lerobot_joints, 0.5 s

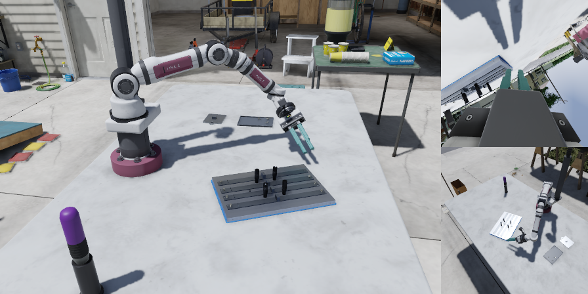R joints -30 72 61 -92 80 -36, 566 85 823, 48 -72 -50, 82 17 55, 14. Camera 501 -946 1355, -19 87 -46, 98 20 -3
{"j1.pos": -30.1, "j2.pos": 72.0, "j3.pos": 61.0, "j4.pos": -91.7, "j5.pos": 79.8, "j6.pos": -35.9, "grip.pos": 17}

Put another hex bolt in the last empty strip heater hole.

{"j1.pos": -35.9, "j2.pos": 65.1, "j3.pos": 62.1, "j4.pos": -73.2, "j5.pos": 70.2, "j6.pos": -6.0, "grip.pos": 17}
